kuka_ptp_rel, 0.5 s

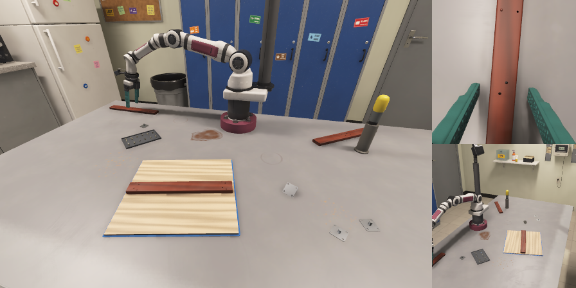R joints 94 69 46 -15 59 162, -39 -618 47, -1 -25 -97, -100 4 0, 64. Camera 867 158 434, -81 -26 -52, -29 96 -2

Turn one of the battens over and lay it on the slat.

PTP_REL {A1 -0.12, A2 3.39, A3 -1.37, A4 0.70, A5 -2.41, A6 0.87}
